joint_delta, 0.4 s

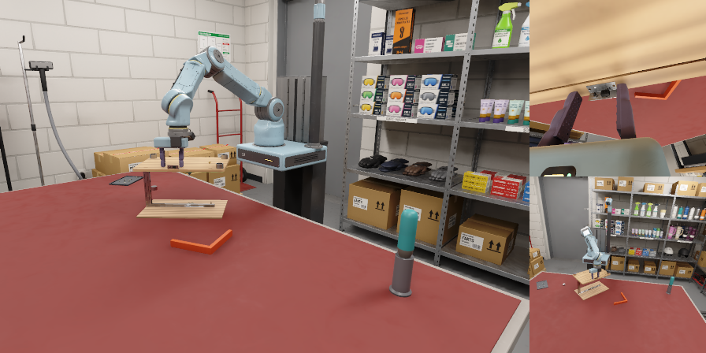R joints -2 57 31 75 -48 62 -25, 665 202 194, 5 4 -100, -72 69 0, 49. Torso joints 587. Base. Camera 1219 1221 450, -66 -71 -26, -73 68 1

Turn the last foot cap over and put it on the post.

R500497500500501503498501 B500500500
